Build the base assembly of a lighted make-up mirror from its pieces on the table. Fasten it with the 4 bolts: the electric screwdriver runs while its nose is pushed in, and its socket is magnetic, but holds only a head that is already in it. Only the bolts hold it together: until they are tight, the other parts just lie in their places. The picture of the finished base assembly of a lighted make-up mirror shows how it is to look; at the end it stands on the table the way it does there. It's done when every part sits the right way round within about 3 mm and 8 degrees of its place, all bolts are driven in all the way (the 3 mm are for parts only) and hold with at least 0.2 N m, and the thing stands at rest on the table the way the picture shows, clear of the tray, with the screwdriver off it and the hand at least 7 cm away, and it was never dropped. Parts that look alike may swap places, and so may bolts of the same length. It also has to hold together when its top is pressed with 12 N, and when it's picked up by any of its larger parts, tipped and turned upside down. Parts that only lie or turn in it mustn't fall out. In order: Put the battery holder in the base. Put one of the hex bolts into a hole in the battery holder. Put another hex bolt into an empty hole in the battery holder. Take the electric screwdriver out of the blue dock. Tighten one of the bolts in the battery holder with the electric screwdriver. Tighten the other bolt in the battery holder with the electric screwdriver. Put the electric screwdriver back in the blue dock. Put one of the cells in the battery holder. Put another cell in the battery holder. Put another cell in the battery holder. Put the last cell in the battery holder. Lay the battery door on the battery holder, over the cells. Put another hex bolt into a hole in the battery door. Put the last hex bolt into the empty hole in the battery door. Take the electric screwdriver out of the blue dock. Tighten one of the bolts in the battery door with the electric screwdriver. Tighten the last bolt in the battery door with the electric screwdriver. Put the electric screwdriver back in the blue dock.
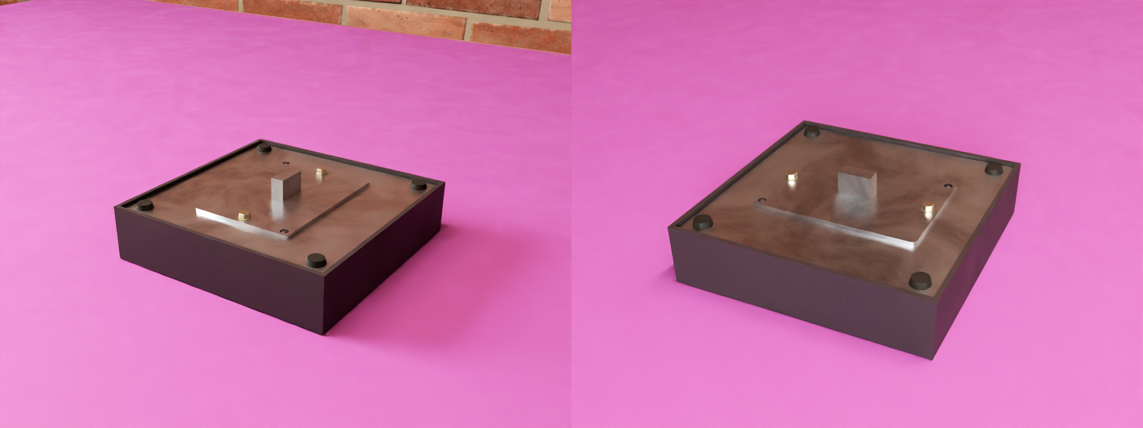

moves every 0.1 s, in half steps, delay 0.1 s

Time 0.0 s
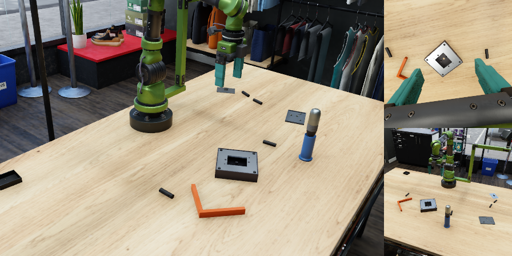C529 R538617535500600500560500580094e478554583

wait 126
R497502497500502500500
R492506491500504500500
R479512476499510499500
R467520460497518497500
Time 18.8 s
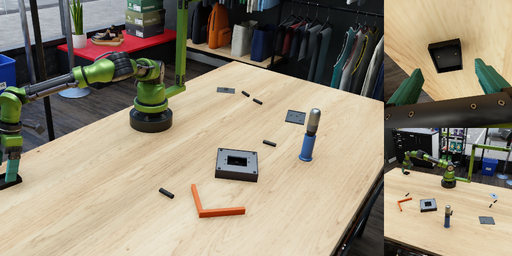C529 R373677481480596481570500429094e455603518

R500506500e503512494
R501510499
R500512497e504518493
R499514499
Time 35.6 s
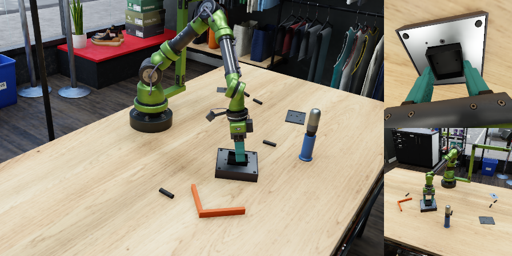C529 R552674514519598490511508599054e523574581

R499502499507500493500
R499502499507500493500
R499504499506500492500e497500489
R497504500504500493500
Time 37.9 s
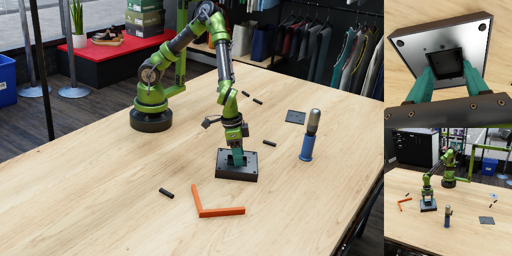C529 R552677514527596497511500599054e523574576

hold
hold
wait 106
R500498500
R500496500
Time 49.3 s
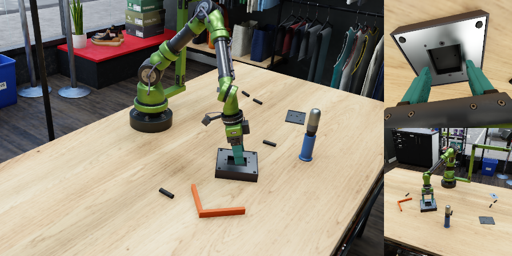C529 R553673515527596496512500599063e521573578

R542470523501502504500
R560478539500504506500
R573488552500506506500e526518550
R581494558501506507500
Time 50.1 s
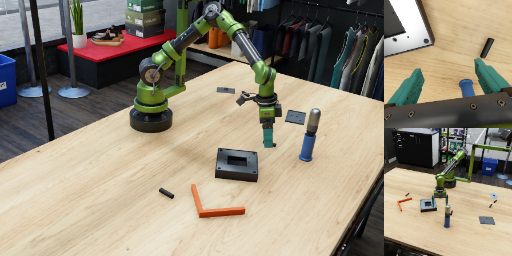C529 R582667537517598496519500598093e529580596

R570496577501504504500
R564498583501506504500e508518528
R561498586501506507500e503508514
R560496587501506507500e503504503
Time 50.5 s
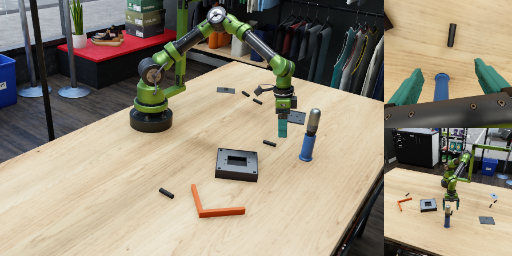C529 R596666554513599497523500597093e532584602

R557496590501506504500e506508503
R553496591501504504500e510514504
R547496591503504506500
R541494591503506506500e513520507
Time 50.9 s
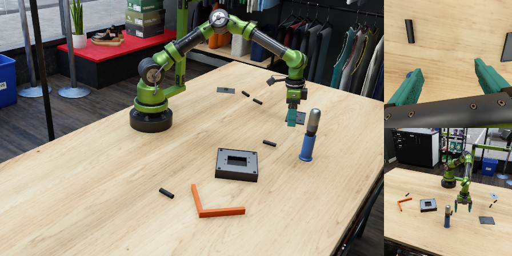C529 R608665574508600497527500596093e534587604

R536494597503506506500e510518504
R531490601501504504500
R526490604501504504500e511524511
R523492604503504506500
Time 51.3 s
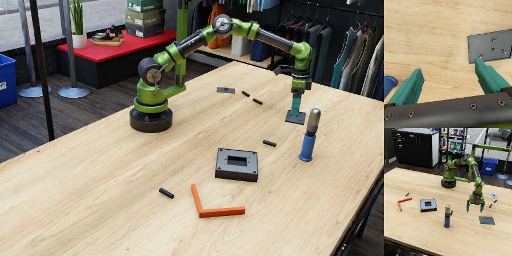C529 R614663595504600498530501595093e536592606

R519496594504506504500
R510498585503504503500e514532514
R506498564501502501500
R507498538501502501500
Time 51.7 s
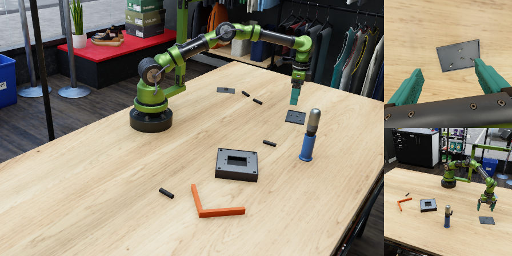C529 R617663613501600499533500594093e539599609

R504500518
hold
R499500501
hold
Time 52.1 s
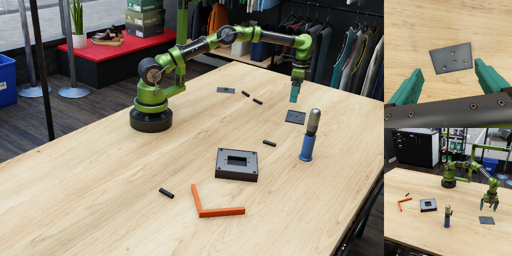C529 R617663616501600500534500594093e540600609

hold
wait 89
R503500500500498500460
R504502501499496499460
R508506503499490493460
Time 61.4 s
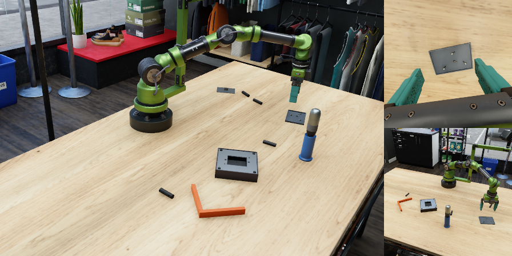C529 R618662616501600500533500594093e540601609

R515512507497480486500e489478500
R522516512496472479460e487470493
R528518514496462473460
R532520516498456469467e485464484
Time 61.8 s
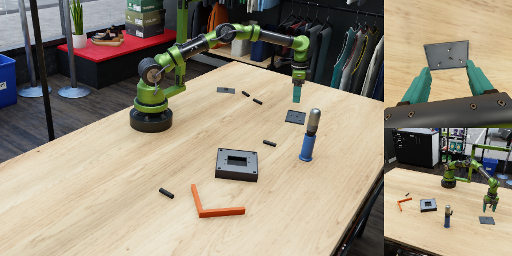C529 R622665617513599499517499599053e537596609

R534522520500454466500
R534522517502456467500
R531526517503460469500
R528526514505466473500
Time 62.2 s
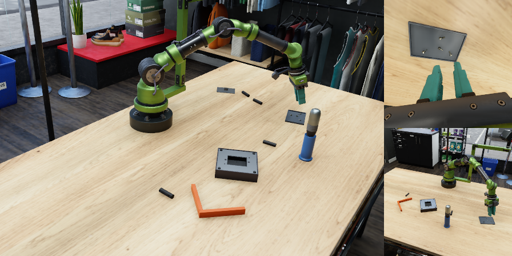C529 R629670621535593507483499599023e536591604

R520530512503476480500
R513532507500484489500
R504530504
R501524501501498499500
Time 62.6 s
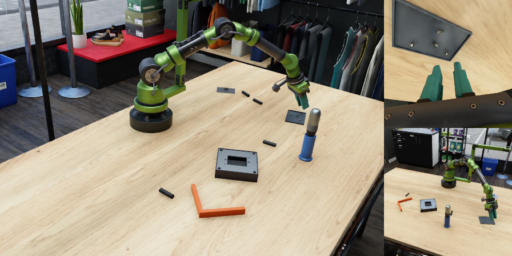C529 R632677623544588515467501594023e538593601

R500518500
R501510499
hold
hold
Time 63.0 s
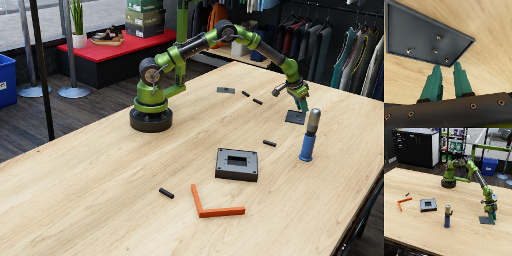C529 R632680623544588515467500594023e539594601

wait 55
R500500500500500500488
hold
hold
R500502500
hold
hold
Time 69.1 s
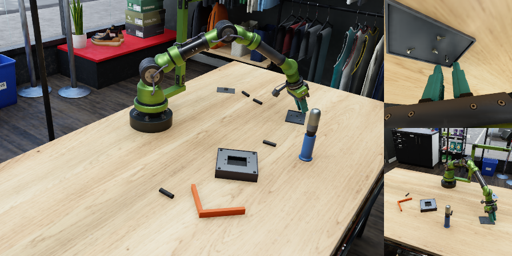C529 R632680623544588515467500595011e539594601

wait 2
R501504499
R501506499
R500508500500498500500
R501508501
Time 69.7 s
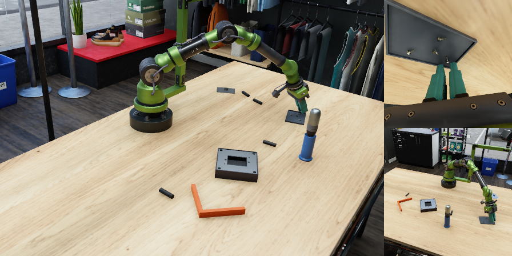C529 R633681623544588515467500594011e539595601

R500508500
R500506500
R500506500
R501504501
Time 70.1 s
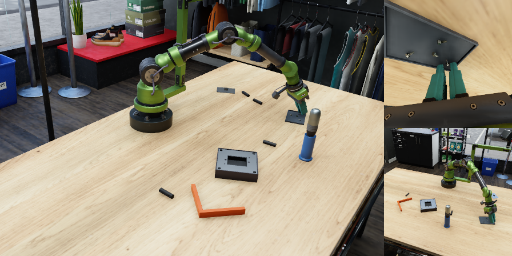C529 R633683623544588516466500594011e540596600

R500504500
R500504500
hold
hold
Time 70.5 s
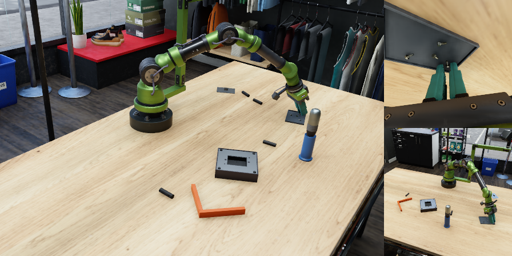C529 R633683623544588516466500594011e540596600

R500502500500500500488
hold
hold
hold
hold
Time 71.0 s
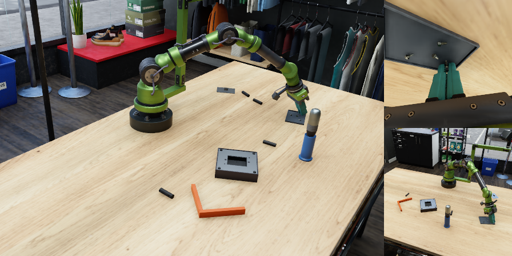C529 R633683623544588516466500594006e540596600

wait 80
R500500500
R499494501
R499482501
R500470497
R499462493
R496458482500496500500
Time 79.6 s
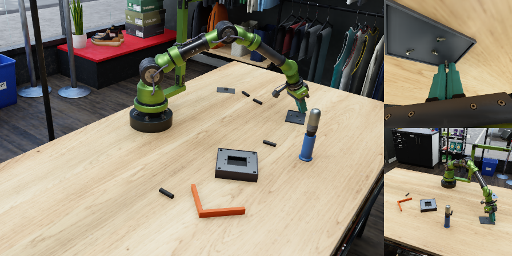C529 R632679623544588516467500594006e538593600

R492460466500492500500
R485470445500490500500
R478482423500486500500
R471490411500482500500
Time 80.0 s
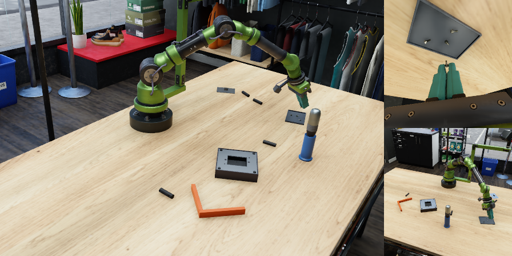C529 R630672614544588518461500592006e535587590

R466496408500480500500
R463500408500480500500
R460500405501480501500
R459498406501478501500
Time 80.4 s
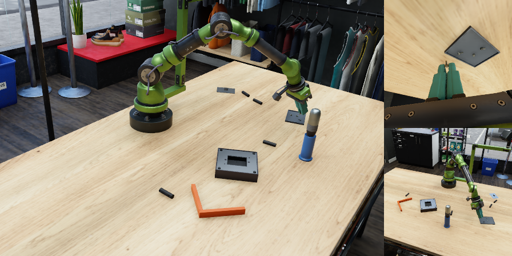C529 R623671594541588524448501585006e530583573

R456500409500478500500
R453500415500478500500
R446500419500478500500
R442498420499478501500
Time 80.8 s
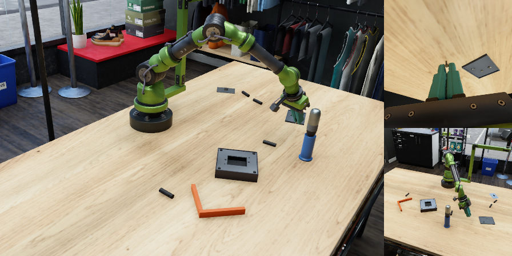C529 R613671575536588531435500576006e523582558

R440496421499478501500
R437496424500478500500
R432496424500478500500
R426496427500476500500
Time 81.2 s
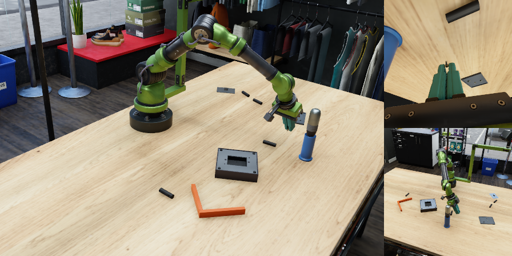C529 R599670558531588536423501564006e514580548

R423498430501476501500
R422498434501476501500
R422498437500474500500
R419498440499474501500
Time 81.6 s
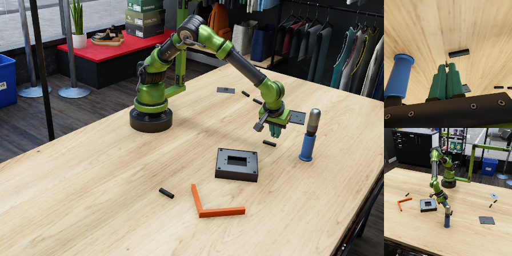C529 R583669543524588541413501550006e504580540

R413498445499474501500
R413498454500474500500
R418500459500476500500
R433506468501480501500
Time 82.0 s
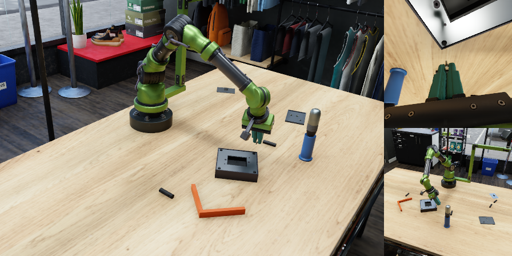C529 R564669532516588544405501532006e495578536

R449514480501486501500
R469520488499492501500
R486522494499496501500
R497518500
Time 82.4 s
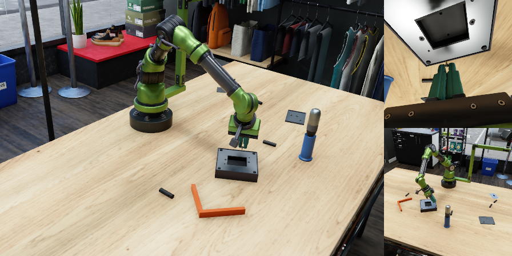C529 R555672527511588546403500524006e492579534

R500512503
R500506503
R500504500
hold
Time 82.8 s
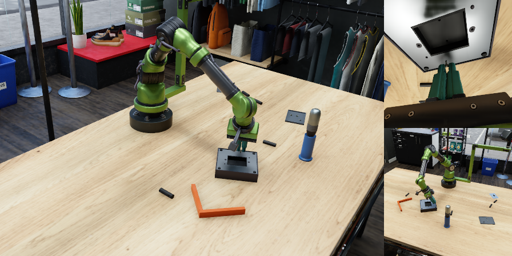C529 R554674528511588546403500523006e492580534

hold
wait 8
R500502500
R500506500
R500508500
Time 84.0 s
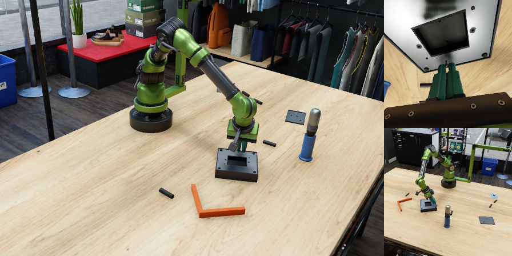C529 R555675528511588546403500523006e492580533

R500508500
R500506500
R500504500
R500502500499500499514
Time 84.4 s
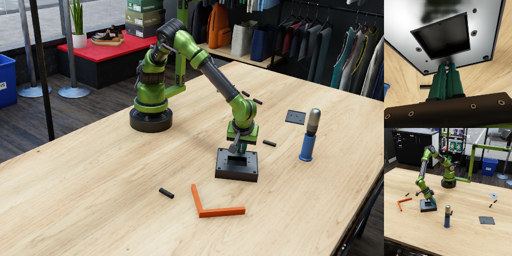C529 R555676528511588546403500523006e493581533

R500502500499500499506
R500500500500500500500
hold
hold
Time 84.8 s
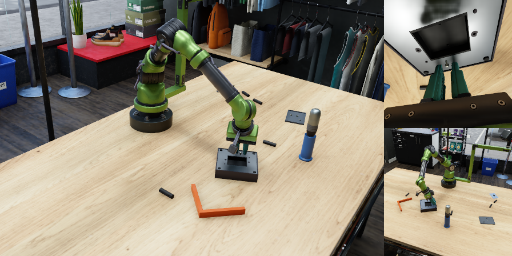C529 R554676528511588546403500523012e493581533

hold
hold
hold
hold
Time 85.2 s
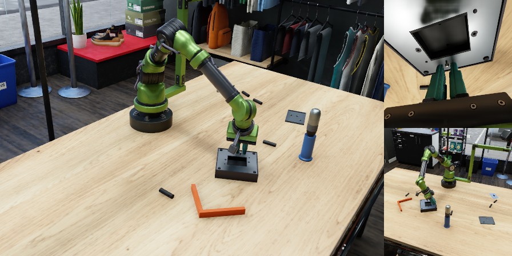C529 R555676528511588546403500523012e493581533

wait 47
R500498500
R500494500497500500515
R499492499493500501500
R499490499484500504500
R499490496473500507500
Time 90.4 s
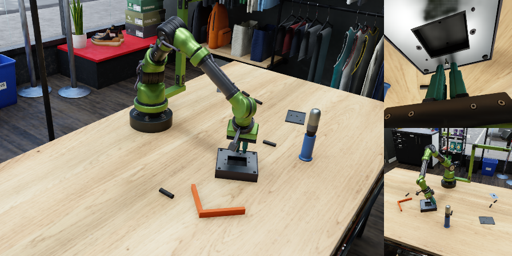C529 R554675528510591540403501523012e493578536

R497492494462500509500
R497492494453500512500
R499492493449500514500
R500494494446500513500
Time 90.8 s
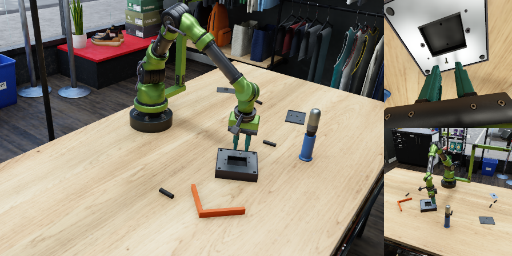C529 R554673526502600509403500523027e497569549

R499496496446500513500
R499496496446500513500
R500496494445500512500
R500496494445500512500
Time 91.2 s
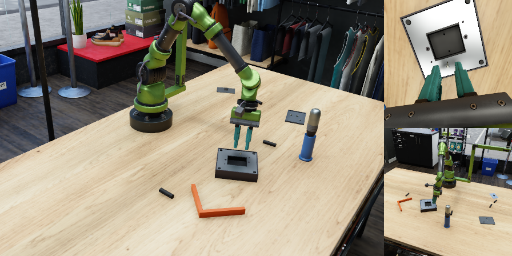C529 R554672525493595469403500523027e504566563

R500496497446500513500
R500498497446500513500
R500500497445500512500
R500502500443500513500
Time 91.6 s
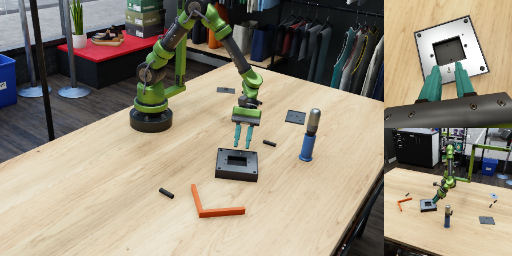C529 R554672525485574435403500522027e515569574

R500504500445500512500
R500502500446500513500
R500502500450500512500
R501502501456500509500
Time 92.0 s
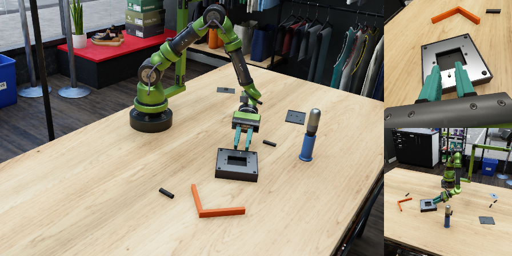C529 R554672525479542411403500523027e530580584

R500502500466500508500
R499502501479500507500
R499502501489500503500
hold
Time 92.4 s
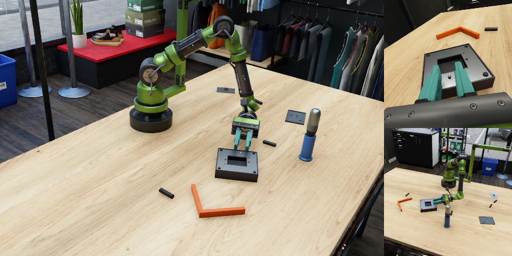C529 R554673525478524405403500523027e536588589

hold
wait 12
R500500500500500500493
R499500499500502500500
R500500497
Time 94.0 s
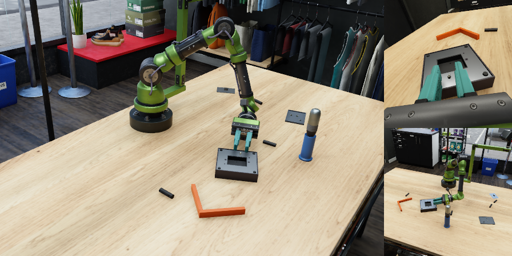C529 R553673525478524405403500523027e536588589

R500502497500504500500
R500506497500506500504
R499506496500506500500
R499504496500504500500
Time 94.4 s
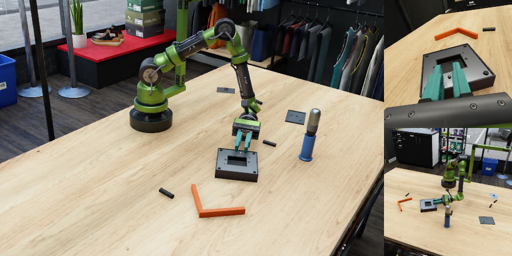C529 R553674524474524406404500526020e537590589

R500504497500502500500
hold
R500504500
hold
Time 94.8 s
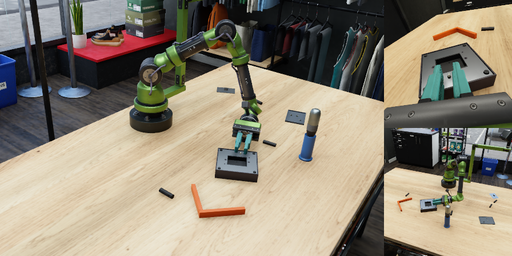C529 R553674524473524407404500527020e537590589

hold
R500502500500500500480
hold
hold
hold
